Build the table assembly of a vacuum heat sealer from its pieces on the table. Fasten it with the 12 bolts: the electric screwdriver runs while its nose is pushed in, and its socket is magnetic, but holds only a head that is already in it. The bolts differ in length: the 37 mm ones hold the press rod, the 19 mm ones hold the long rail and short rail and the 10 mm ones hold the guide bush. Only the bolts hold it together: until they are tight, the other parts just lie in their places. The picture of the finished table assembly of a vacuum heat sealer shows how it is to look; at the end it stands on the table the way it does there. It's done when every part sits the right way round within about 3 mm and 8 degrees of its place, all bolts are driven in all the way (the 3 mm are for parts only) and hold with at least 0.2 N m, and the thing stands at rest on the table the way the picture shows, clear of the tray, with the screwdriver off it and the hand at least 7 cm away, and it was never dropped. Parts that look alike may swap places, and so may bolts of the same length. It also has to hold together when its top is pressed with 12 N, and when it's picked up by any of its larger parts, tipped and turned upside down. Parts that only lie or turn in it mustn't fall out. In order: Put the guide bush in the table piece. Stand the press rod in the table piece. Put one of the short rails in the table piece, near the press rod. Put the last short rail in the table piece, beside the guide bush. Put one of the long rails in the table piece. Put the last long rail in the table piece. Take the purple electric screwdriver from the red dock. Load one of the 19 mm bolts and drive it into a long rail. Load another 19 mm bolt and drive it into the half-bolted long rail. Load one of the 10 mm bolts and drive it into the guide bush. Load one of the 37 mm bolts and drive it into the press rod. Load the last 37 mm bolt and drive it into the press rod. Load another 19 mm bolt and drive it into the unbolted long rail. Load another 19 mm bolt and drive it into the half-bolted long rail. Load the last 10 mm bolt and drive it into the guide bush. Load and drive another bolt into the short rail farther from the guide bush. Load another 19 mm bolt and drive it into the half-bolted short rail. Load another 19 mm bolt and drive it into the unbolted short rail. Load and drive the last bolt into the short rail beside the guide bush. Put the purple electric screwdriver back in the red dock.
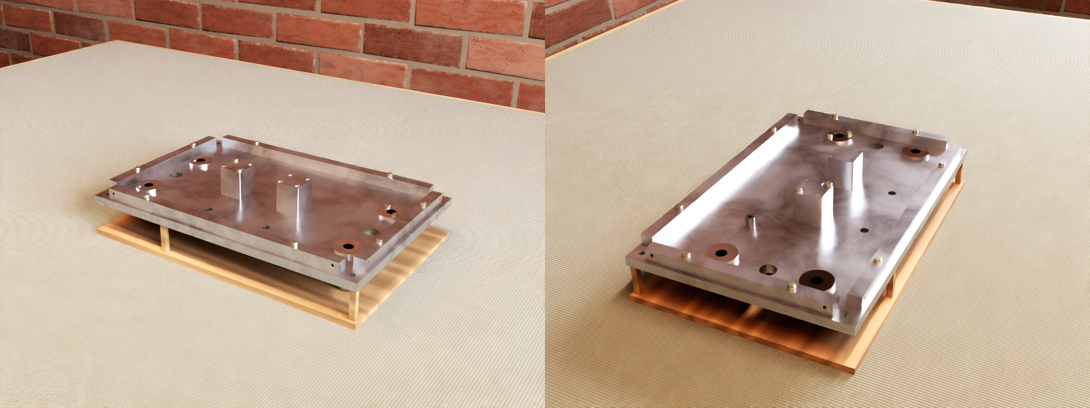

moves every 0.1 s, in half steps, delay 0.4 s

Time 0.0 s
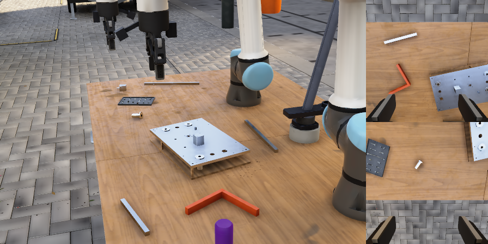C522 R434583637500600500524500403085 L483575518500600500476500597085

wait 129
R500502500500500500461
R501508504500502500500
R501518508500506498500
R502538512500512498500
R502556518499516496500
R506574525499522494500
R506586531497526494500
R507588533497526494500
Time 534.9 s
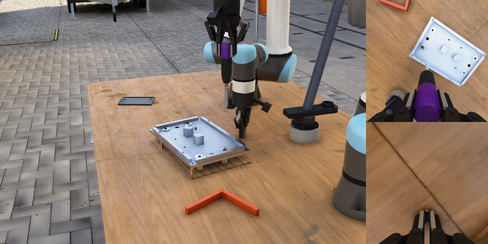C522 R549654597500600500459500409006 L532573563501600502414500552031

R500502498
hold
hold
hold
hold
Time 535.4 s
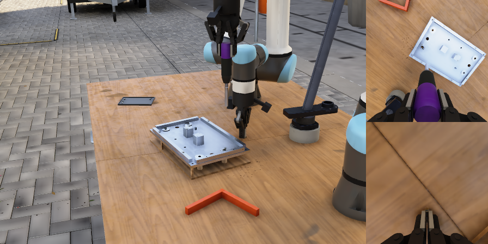C522 R549654597500600500459500409002 L532573563501600502414500552031

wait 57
R500498500 L506498499
R500492500 L520498499
R500484500498500498500 L540498498
R498476500495500495500 L564498497
R494470503492502485500 L566498497
R491468505486502474500 L548498497
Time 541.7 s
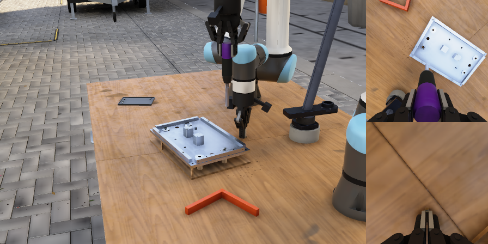C522 R549654597500600500459500409002 L533573563501600502414500552031

R489470506481502464500 L528500498
R487476506478504459500 L512500498
R485478506478504457500
R485480506478504457500
R485480506478504455500
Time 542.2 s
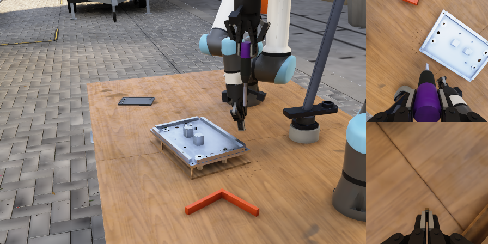C522 R547647598514599491458497409002 L547573562500600502414499552031

R485480508478502455500 L500498500
R485480508478502457500
R483478508478502455500 L500498500502500500500
R483478508478502455500
R483478506477502453500
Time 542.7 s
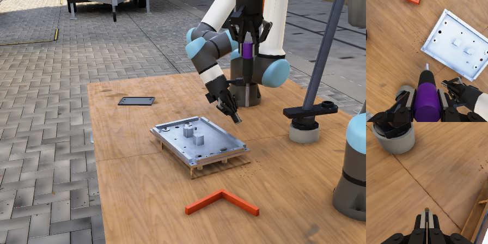C522 R544641600550581469453495412002 L547573562501600502414500552031

R483478506477500453500
R483478508477500451500
R483478510477500453500
R483480508480498458500
R489486506486498470500
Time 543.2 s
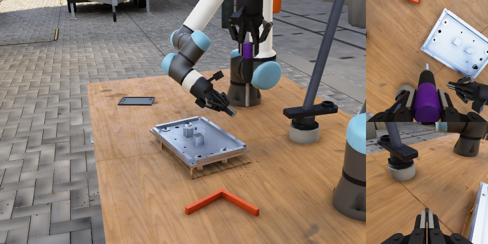C522 R539635602575546453449496414002 L547573562501600503414499552031

R495492505491498479500
R496496503494498487500
hold
hold
hold
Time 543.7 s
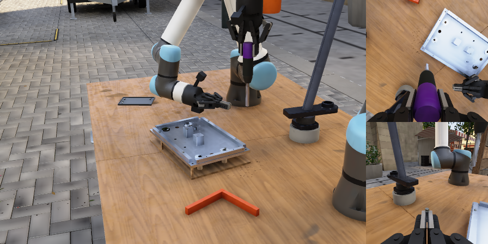C522 R535630604585510448448499415002 L547573562501600503414499552031

hold
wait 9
L497500508
L495502521
L491504540
L488506558
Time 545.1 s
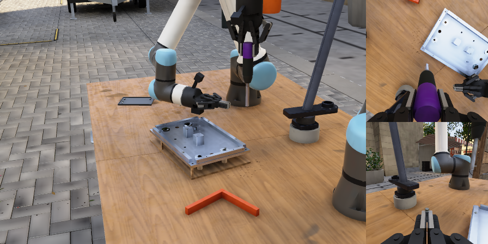C522 R535629604586505449449500414002 L547573562501600503414499552031

L480510575
L478510586
L478510588
L479510584
L481512577
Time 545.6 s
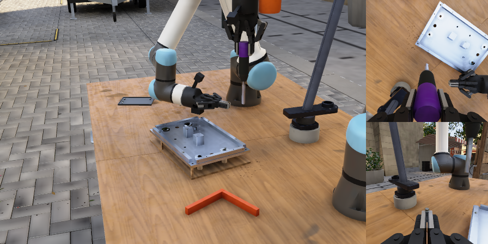C522 R535629604586505449449500414002 L546574570501600502414500552031

L482514575
L484514561
L488514542
L495510523
L499506508
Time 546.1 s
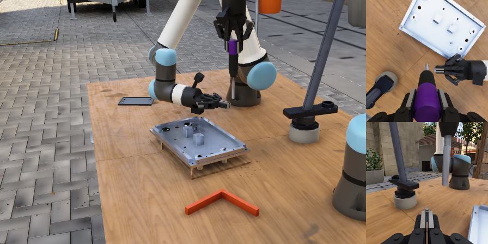C522 R535629604586505449449500414002 L539578595501600502414500552031

L498502502
hold
hold
hold
hold
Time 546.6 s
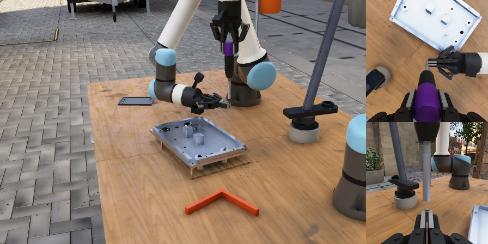C522 R535629604586505449449500414002 L538581603501600503414499552031

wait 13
L500500498
L500504498
L500506500
L500506500
L500506500
L500506500
L500506500
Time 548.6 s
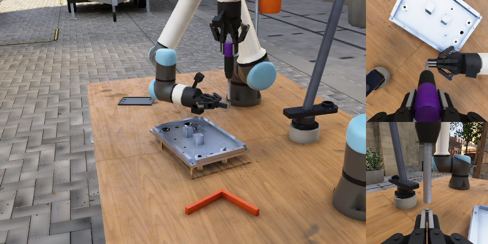C522 R535629604586505449449500414002 L537582603501600503414499552031

L500506500
L500504500
L502504500
L502504500500522500500
L502504500500552500500
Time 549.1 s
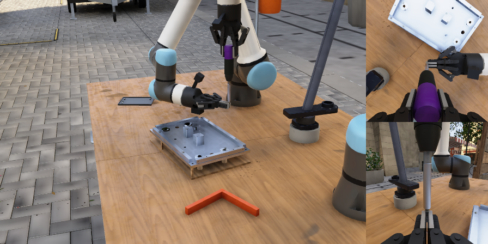C522 R535629604586505449449500414002 L537584603501600503414499552031

L502504500500568500500
L502502498500576500500
L500500498498574498500
L500500498498574498500
L500500498498572500500
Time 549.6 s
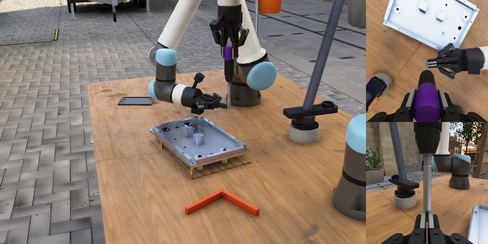C522 R535629604586506449449500414002 L538585603501600503425499566031

L500500500498566500500
L500500500498528500500
L500500500500472500500
L500500500500460500500
L500500500498478498500
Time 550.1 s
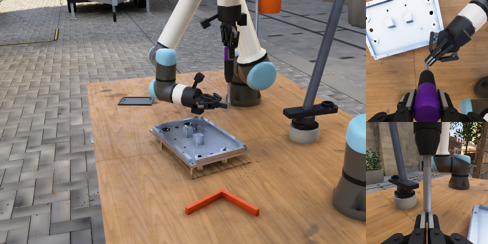C522 R535629604586506449448500414002 L538585603502600502479499598031

hold
hold
hold
hold
hold
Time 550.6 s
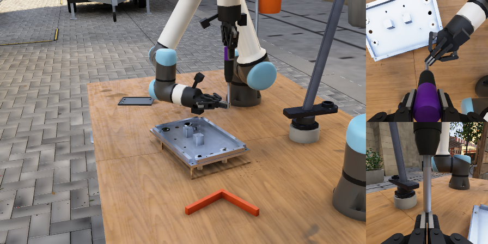C522 R535629604586506449449500414001 L538585603502600501481499598031

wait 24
R498500500500500500514
R498500500500500500506
hold
hold
hold
hold
hold
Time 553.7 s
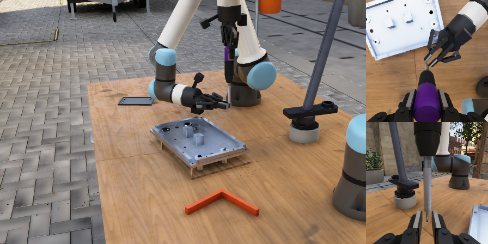C522 R535629604586506449449500414011 L538585603502600500481500598031

hold
R498500502
R495500505 L500496500
R485500510 L500494500
R472500520504500501500 L500492500
R462502534511500505503 L500492500
R454506549519502507503 L498490500
R450510561527502508503 L492490501500496500500
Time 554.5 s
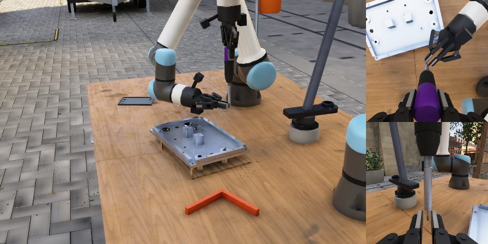C522 R534629605586506449449500414012 L538585603502600501481500598031

R447512570534502511495 L480494505500486500500
R444516576540504515500 L465502509500476500500
R441518583545506516500 L445510512500464502500
R441518583545508518500 L433514513500456502500
R441518583543510518500 L427516514500452500500
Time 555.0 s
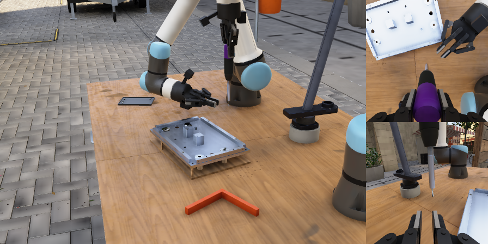C522 R525630614584514448447507415015 L537583603502600501480500598031

R443516581541512519500 L429514514500452500500
R441518585543514518500 L431516514500452502500
R441518585543514520500 L433518513500454502500
R441518583541516521500 L439518513500458500500
R444516578537518519500 L453518511502466500500
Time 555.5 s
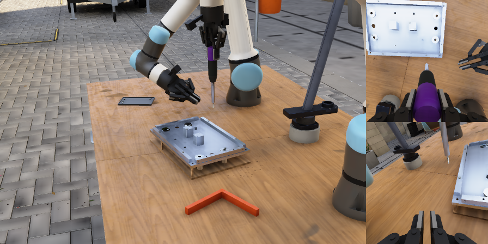C522 R508635638576547454437531429009 L522586606502600501447500585031

R444516578535518519500 L467518507502476502500
R443516581535520521500 L478516505500486502500
R441516583536522525500 L490512503
R441516583536524525500 L498508502
R441516581532524526500
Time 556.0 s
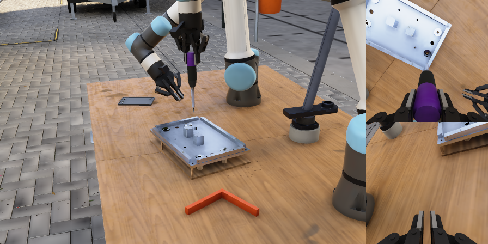C522 R492640660559573466422542454009 L505591610502600502418500557031

R443514581530524526500
R443514581528526526500
R444514578526526527500
R449512572524524525500
R458510562519520522500
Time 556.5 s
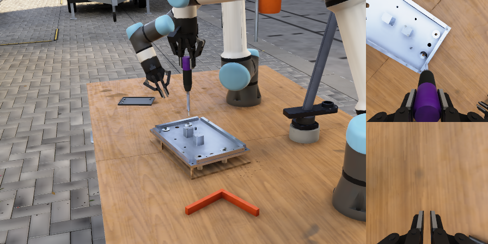C522 R477644681538590479408535482009 L502594611501600502414499552031

R471508540512512516500
R483504523508506511500
R491500509505502505500
R498500502
hold
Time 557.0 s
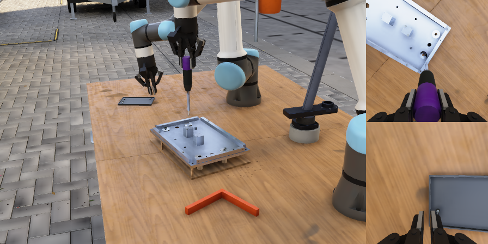C522 R462647703513599495402513512009 L503594611501600502414499552031

hold
hold
hold
hold
hold
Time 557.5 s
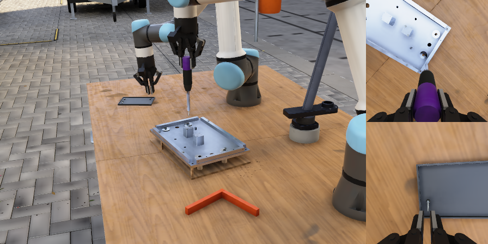C522 R460648706508600499402508515009 L503594611501600502415499552031

hold
hold
hold
hold
hold
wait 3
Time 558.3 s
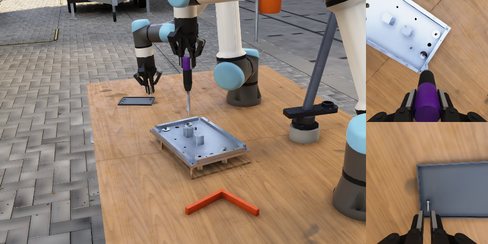C522 R460648706508600499402508515009 L503594611501600502415499552031

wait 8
R500504500500502500500 L500502498
R498508500 L500504498
R500510500500502500500 L500506500
R500510500 L500506500
R500510500500502500500 L500506500
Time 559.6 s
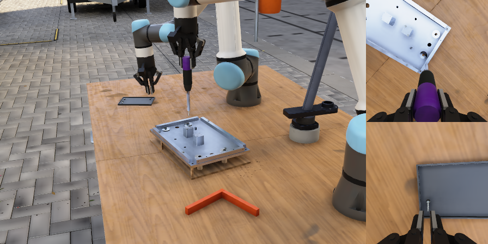C522 R460648706508600499402508516009 L503594611501600502415499552031

R500508498 L500504500
R500508498500502500500 L500504500
R500508500 L500506500
R500508502 L500508500
R500510500 L500508500
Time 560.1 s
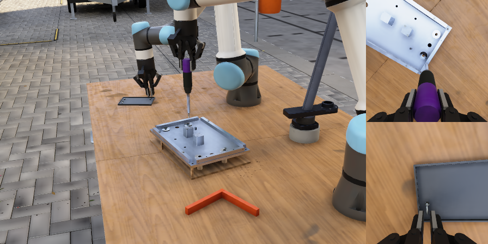C522 R460650706508600499402508517009 L502596610501600502415499552031

R500508500 L500504500
R500504500 L500502500
R498502500 L500500498
hold
R496502501 L502498498
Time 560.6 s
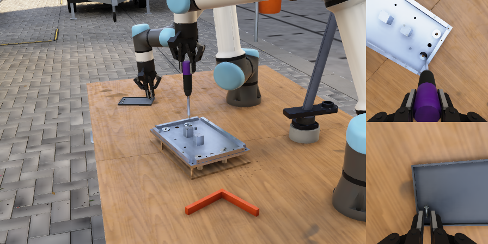C522 R460653706508600498402508518009 L502598610501600502415499552031

L502498500
R496504501501500504500 L502498502
R498502500501500508500
R498502500501500508500 L501498504
R498502500501500508500 L499498504
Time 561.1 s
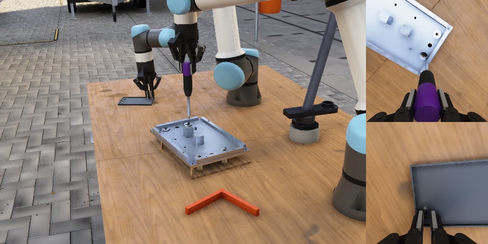C522 R459653706508600499402509518009 L503598610501600503415499552031

hold
R498502500500500500500 L498500498
L498504498
R498500500500500500503 L500508498
R498502500500500500503 L502508498
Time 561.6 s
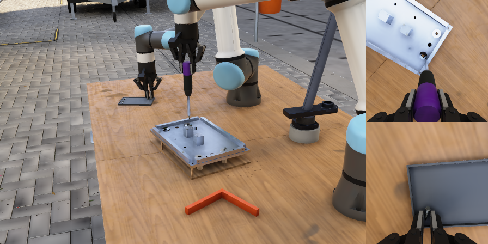C522 R459654706502600500402502518009 L503598611501600502415499552031

R498502500500500500495 L500508500
L500510500
L500512500
L500512498
R500500498
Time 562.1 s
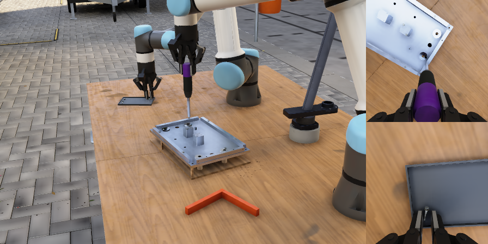C522 R458654706503600499402503518012 L503600610501600503415499552031

R499500496
R499502496 L500510500
R499502496
R499500494
R499502496
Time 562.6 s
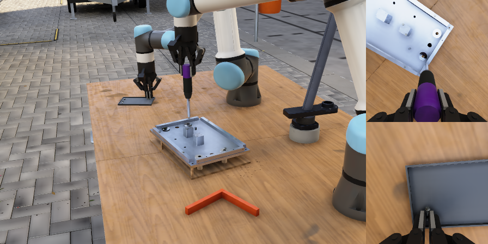C522 R458654706503600499402503518005 L502601610501600503414499552031

hold
hold
R500504500500500500495
hold
hold
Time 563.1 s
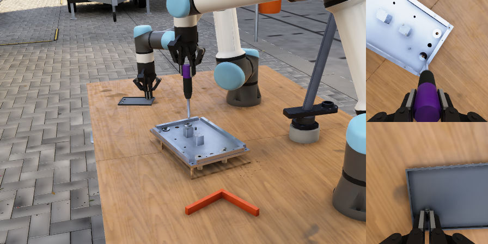C522 R458654705503600499402503518005 L502601610501600502414500552031

R502502500
hold
hold
hold
hold
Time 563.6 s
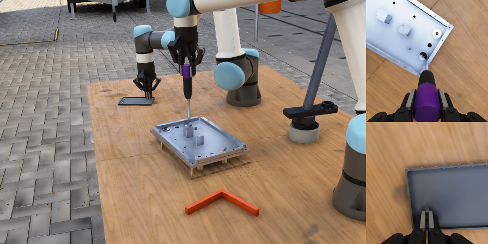C522 R458654705503600499402503518002 L502601610501600502414500552031

hold
hold
hold
hold
hold
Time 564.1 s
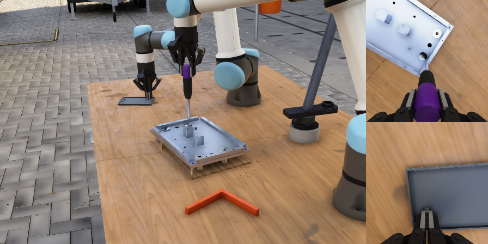C522 R458654705503600499402503518002 L502601610501600502414500552031

hold
hold
hold
hold
hold
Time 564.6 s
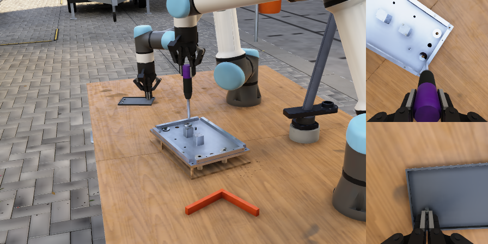C522 R458654705503600499402503518002 L502601610501600502414500552031

hold
hold
hold
hold
hold
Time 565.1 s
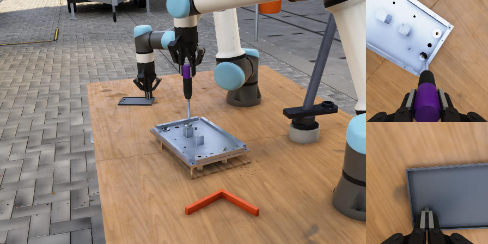C522 R458654705503600499402503518002 L502601610501600502414500552031

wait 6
L500508500
hold
hold
hold
L502508500
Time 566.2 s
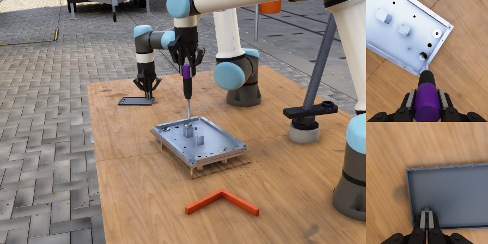C522 R458654705503600499402503518002 L502601610501600502415500552031

hold
hold
hold
hold
L500508498
